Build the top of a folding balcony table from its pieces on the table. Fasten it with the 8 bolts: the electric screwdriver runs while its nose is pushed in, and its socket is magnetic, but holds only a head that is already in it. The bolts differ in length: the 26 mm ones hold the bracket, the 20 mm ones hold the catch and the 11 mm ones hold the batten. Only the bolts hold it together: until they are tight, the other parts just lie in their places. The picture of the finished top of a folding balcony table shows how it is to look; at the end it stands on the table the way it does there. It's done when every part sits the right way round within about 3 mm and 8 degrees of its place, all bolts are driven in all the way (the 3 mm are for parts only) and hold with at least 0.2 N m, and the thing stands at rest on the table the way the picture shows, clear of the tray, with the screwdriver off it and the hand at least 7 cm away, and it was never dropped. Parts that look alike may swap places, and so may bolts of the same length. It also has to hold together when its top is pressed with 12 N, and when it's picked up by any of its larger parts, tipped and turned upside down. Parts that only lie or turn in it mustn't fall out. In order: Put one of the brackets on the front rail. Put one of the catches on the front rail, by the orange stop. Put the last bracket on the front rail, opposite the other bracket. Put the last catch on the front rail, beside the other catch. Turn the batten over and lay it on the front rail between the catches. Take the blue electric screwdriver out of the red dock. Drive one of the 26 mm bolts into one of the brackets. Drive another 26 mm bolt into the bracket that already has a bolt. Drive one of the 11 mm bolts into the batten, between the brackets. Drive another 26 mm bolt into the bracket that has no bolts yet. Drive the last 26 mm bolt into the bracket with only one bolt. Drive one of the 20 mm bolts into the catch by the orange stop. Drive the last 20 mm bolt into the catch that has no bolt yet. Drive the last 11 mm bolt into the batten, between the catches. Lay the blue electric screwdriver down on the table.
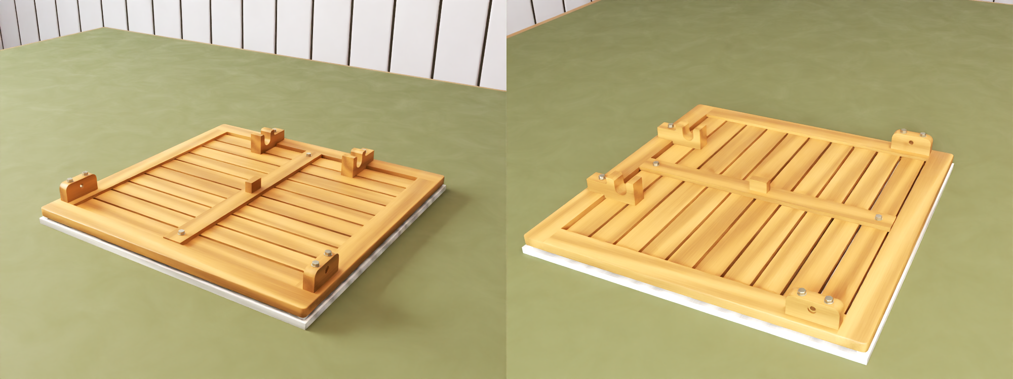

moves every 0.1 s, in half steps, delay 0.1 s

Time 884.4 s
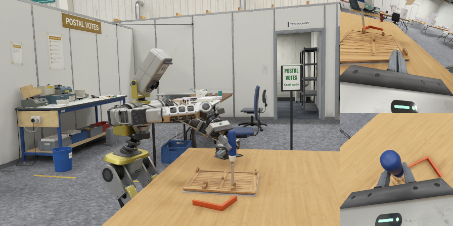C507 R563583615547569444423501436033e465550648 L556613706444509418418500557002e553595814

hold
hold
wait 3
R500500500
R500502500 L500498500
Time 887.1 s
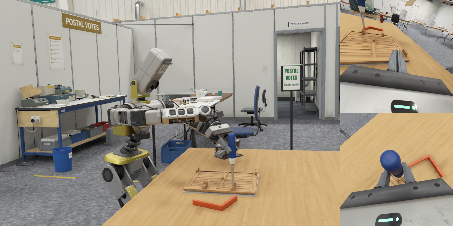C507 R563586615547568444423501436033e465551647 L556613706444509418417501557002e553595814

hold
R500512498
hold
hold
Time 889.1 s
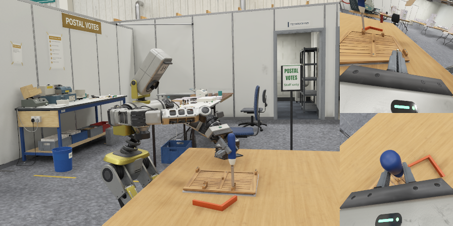C507 R563587615547568444423501436033e465552647 L556613706444509418417501556002e553595814

hold
hold
R498514500
hold
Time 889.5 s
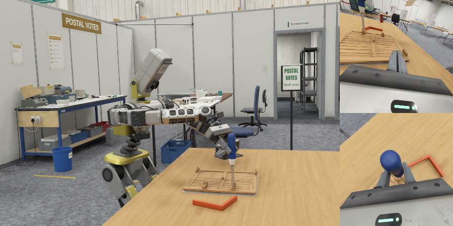C507 R563587615547568444423501436033e465552647 L556613706444509418417501556002e553595814

hold
hold
hold
hold
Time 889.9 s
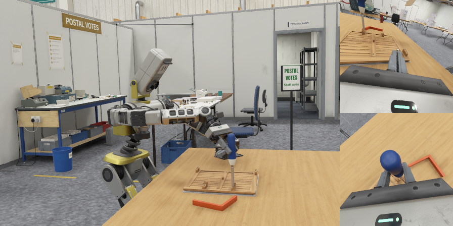C507 R563587615547568444423501436033e465552647 L556613706444509418417501556002e553595814

R498514498
hold
hold
hold
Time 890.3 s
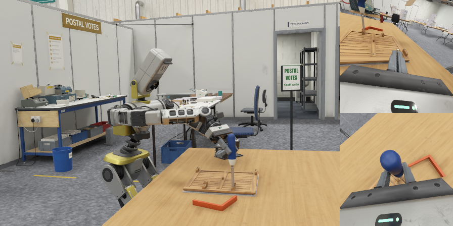C507 R563587615547568444423501436033e465552647 L556613706444509418417501556002e553595814

hold
hold
R500512500
hold
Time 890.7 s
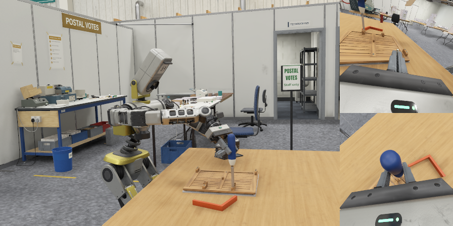C507 R563587615547568444423501436033e465552647 L556613706444509418417501556002e553595814

hold
hold
hold
hold
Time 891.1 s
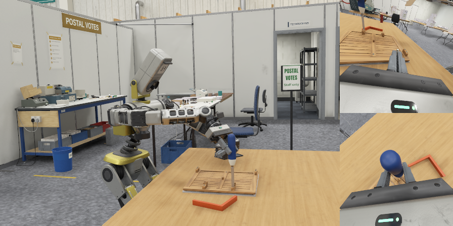C507 R563587615547568444423501436033e465552647 L556613706444509418417501556002e553595814

hold
hold
hold
hold
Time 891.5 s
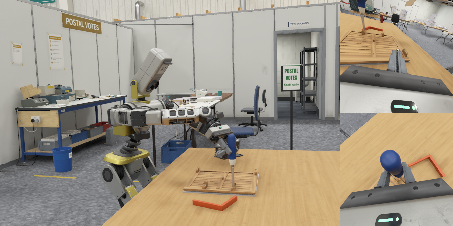C507 R563587615547568444423501436033e465552647 L556613706444509418417501556002e553595814

hold
hold
hold
hold
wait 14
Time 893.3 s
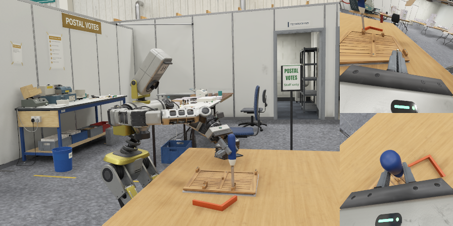C507 R563587615547568444423501436033e465552647 L556613706444509418417501556002e553595814

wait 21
R500508500
R500504500
R503502505497500504500
R504500509493500505500
R509500518486500508500
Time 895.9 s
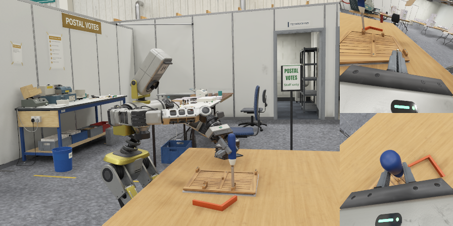C507 R563587615547568443423500436033e465552648 L556613706444509418417501556002e553595814

R513500527480500510500
R518504532475500513500
R518508532473500515500
R516508532475500513500
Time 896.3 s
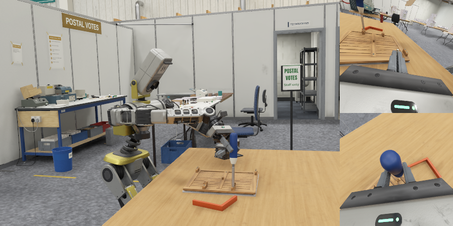C507 R566587622541562433424483438033e473551653 L556613706444509418417501556002e553595814

R513508527478500510500
R509504518484500507500
R506500511491500504500
R503494505495500503500
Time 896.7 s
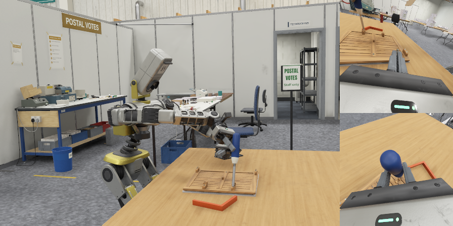C507 R569588627537554425425470441033e477551657 L556613706444509418417501556002e553595814

R502490502
R499478504
R498466510500498500500
R497464526502494498500
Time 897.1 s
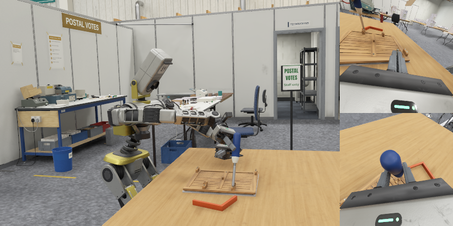C507 R569586627537554424426468441033e478549657 L556613706444509418418501557002e553595814

R494460542504492499500
R494460564509488498500
R492464582511484498500
R490470594513480498500
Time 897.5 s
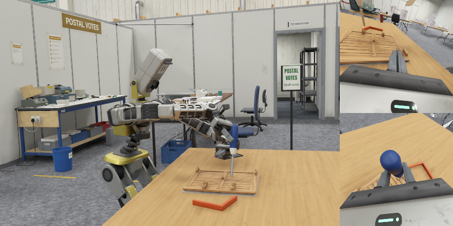C507 R568578638543557430430472434033e475544656 L556613706444509418418501557002e553595814

R490470602513478496500
R488470606515480497500
R487470608515480499500
R487472609515478499500
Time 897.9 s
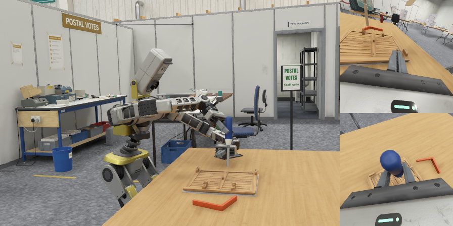C507 R566573656553561441439479424033e473541655 L556613706444509418418501557002e553595814

R489478610513478496500
R487480608513478496500
R483482607515478497500
R482484602515480497500
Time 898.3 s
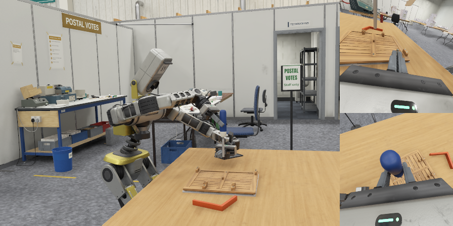C507 R563567682563566459453489412033e475538657 L556613706444509418418501557002e553595814

R483488597513480498500
R486496581511484498500
R488502561509488498500e513510509
R491508537504492499500
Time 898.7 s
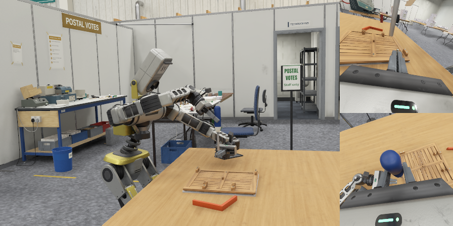C507 R559565699568568472464497407033e477537659 L556613706444509418418501557002e553595814

R495508517502496500500
R499506506 L500500500
hold
hold
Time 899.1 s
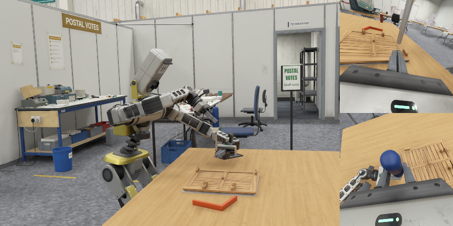C507 R558567705569568476467500405033e478539660 L556613706444509418417501556002e553595814

hold
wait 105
R500500502
R501502504
R503506507
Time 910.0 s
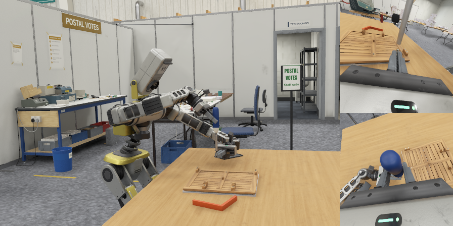C507 R558568705569568476467499405033e479539660 L556613706444509418417501556002e553595814

R503508505
R502510502
R500508502
R498508502
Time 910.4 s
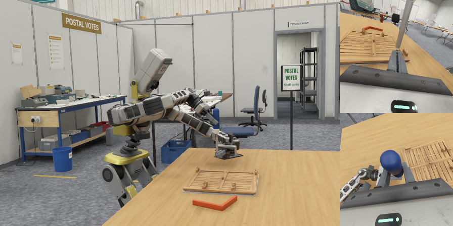C507 R559570705569568476467500406033e479540661 L556613706444509418417501556002e553595814

R498508502
R500508500
R500508500 L500498500
R498510500
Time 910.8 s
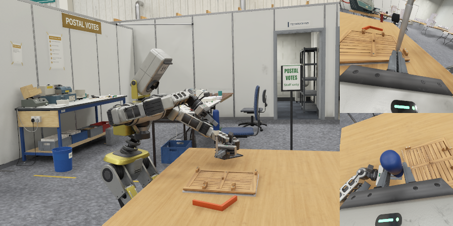C507 R559571706569568476467500405033e479541661 L556613706444509418417500556002e553595814

R498510502
R498510500
R500510502
R500510500
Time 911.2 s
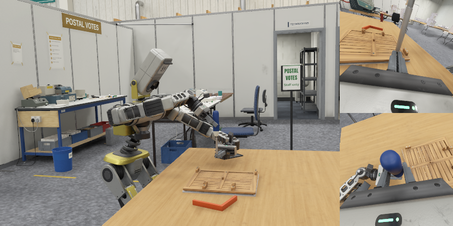C507 R559572706569568476467500405033e479541660 L556614706444510418417500556002e553595814

R500510500
hold
hold
R500502500
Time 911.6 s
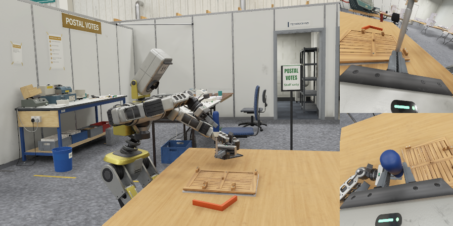C507 R559573706569568476467499405033e479541660 L556614706444510418418500557003e553595814

R500500500
R500500502
R500500502 L500498500
R500500502
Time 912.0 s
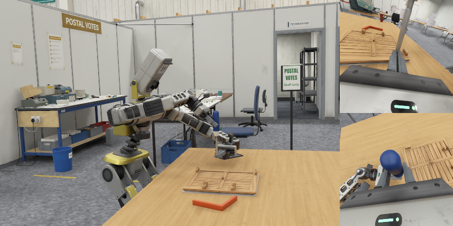C507 R559572706569568475467499406033e479541660 L556613706444510418418501557002e553595814

R500500500 L500498500
hold
hold
hold
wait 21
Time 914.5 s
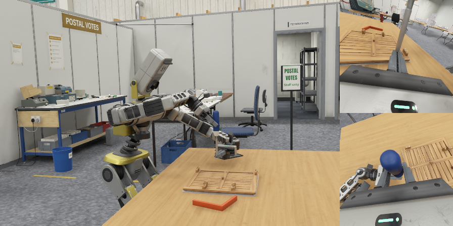C507 R559572706569568476467499406033e479541660 L556613706444509418418501557002e553595814

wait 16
L500498500500500502514
L500498500500500502510
hold
hold
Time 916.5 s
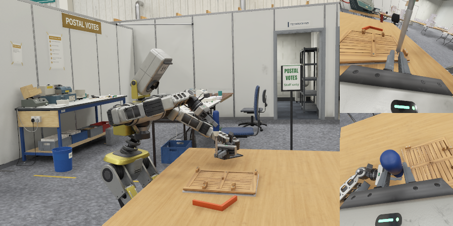C507 R559572706569568476467499405033e479541660 L557613706444509418417500557012e553595814

hold
R500498500 L500498502
R500496500 L501498504
R500492500 L506498511
R500488498 L511498516
R499484485500502498500 L514494523500500498500
R498484471500506498500 L517488528
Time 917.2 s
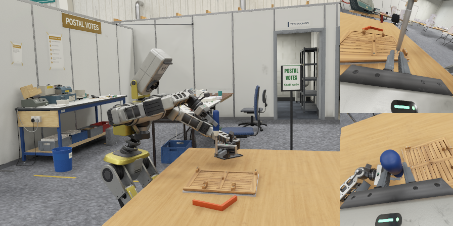C507 R559571705569569476467500405033e479540660 L558613708444509418417500556012e553595815

R496488448500514498500 L519476538e508478530
R494492427498520500500 L519462549
R492498407498524500500 L522450555502502498500
R492500396500526500500 L521440557
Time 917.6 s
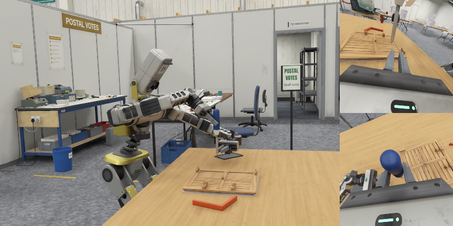C507 R558569693566568468457500410033e474540656 L562606717444510418417501556012e555589824

R489504388500528500500 L523436561
R487504387500530500500 L522438565
R487508389500530500500 L523440568
R487512389500528500500 L523444570
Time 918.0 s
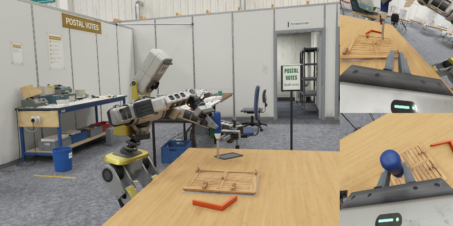C507 R556570669558568455439500421033e466542650 L567593731443511418418501557012e554581834

R485514389500528500500 L522452565498500502500
R483516389500528500500 L516460554
R485518391500528500500 L509472536498500502500
R486520393500528500500 L506482522
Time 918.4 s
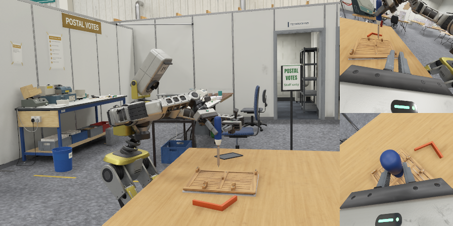C507 R552574645547568445424500435033e461545646 L571584743444510418417501556012e552576841

R486524404500524500500 L502492511
R487528418498520500500
R492530446498514498500
R495530473500508498500
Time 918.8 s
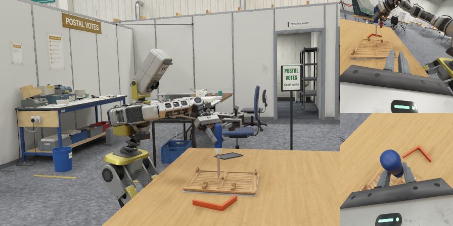C507 R550580626537568437414500449033e459548645 L572582745444509418418501557012e552576842

R498522491500504500500 L500500500
R498514498
R500506502
hold
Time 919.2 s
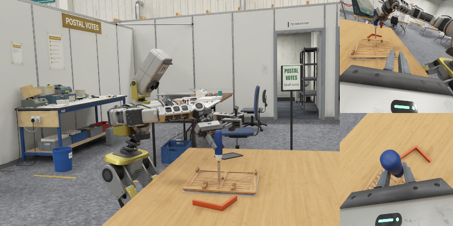C507 R550584624536568436413500451033e459550645 L572582745444509418418501557012e552576842

hold
hold
hold
hold
hold
hold
hold
hold
hold
hold
R500498500
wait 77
R498500502
R498504502
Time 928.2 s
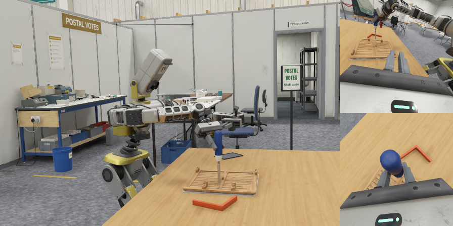C507 R550585624536568436413500451033e459550645 L572582745444509418418501557012e552576842

R498506500
R500508498
R500506500
R500506502
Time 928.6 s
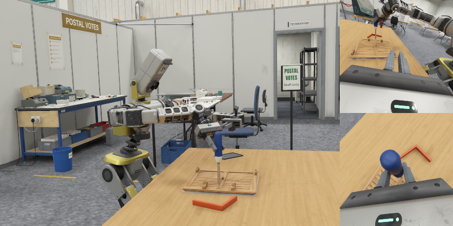C507 R549586623536568436413500451033e459551645 L572582745444509418418501557012e552576842

hold
R500502500
R500502500
R500504500
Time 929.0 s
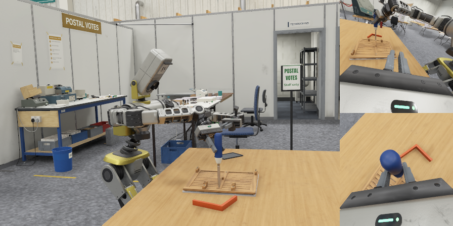C507 R549587624536568436413500451033e459551645 L572582745444509418418501557012e552576842

hold
R500500500
hold
hold
hold
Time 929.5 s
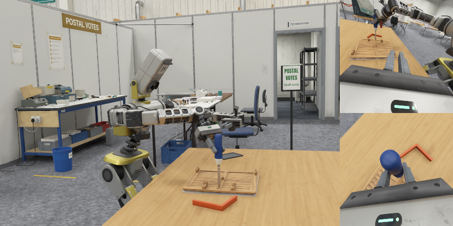C507 R549588623536568436413500451033e459552645 L572582745444509418418501557012e552576842

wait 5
R498500500
R498502500
R498504500
R498506500
R496508501
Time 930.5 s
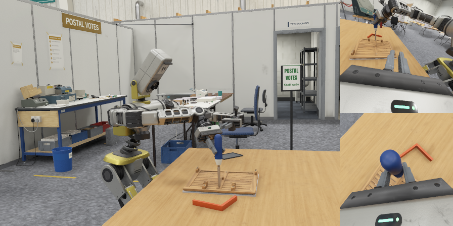C507 R549589623536568437413500451033e459552644 L572582745444509418418501557012e552576842

R496510501
hold
R498510500
hold
R498510500
hold
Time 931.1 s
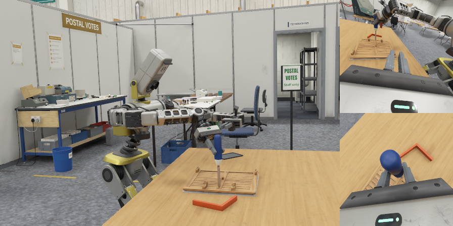C507 R549589624537568436413501451033e458552644 L572582745444509418418501557012e552576842

R498510500
hold
R498512498
hold
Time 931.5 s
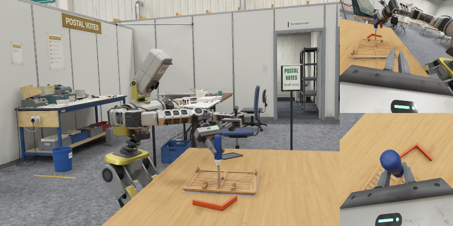C507 R549589624537567436413501451033e458552644 L572582745444509418418501557012e552576842

hold
hold
R500510500
R500512500
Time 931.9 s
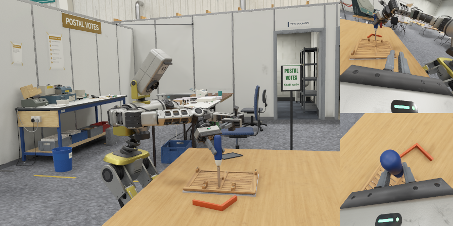C507 R549589624537568436413501451033e458552644 L572582745444509418418501557012e552576842

hold
hold
hold
R498510500
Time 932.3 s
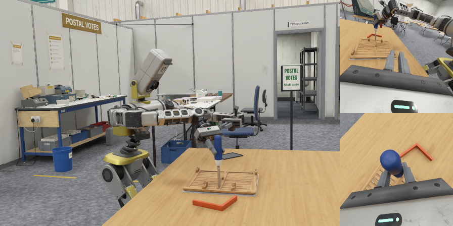C507 R549590624537568436413501451033e459552644 L572582745444509418418501557012e552576842

hold
hold
R500512500
hold
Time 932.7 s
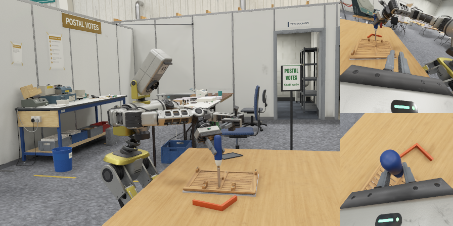C507 R549590624537567436413501451033e458552644 L572582745444509418418501557012e552576842

hold
hold
hold
hold
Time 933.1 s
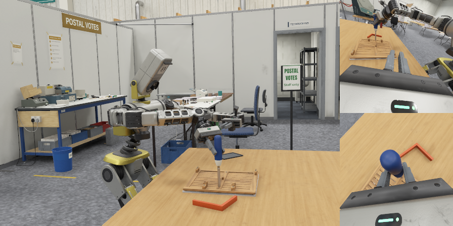C507 R549590624537568436413501451033e459552644 L572582745444509418418501557012e552576842

R498510500
hold
hold
R496512499
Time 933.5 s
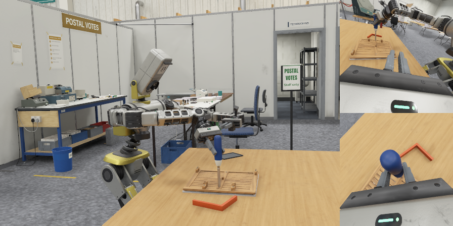C507 R549590624537567436413501451033e459552644 L572582745444509418418501557012e552576842

hold
hold
hold
hold
